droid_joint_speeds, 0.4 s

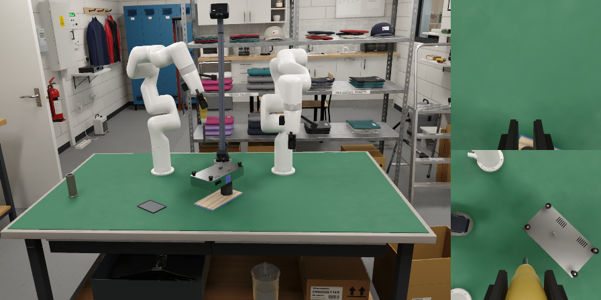R joints 36 -29 1 115 19 84 -64, 300 -52 434, -6 36 -93, 98 18 1, 35. L joints -1 -26 -1 135 -1 71 78, 402 344 270, 0 0 -100, 98 -18 0, 14. Camera 2058 202 797, -94 -9 -32, -8 100 -3

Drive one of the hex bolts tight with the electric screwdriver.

[0.13, 0.22, 0.15, 0.17, 0.08, -0.37, -0.16, 1.00, 0.00, 0.00, 0.00, 0.00, 0.00, 0.00, 0.00, 0.84]
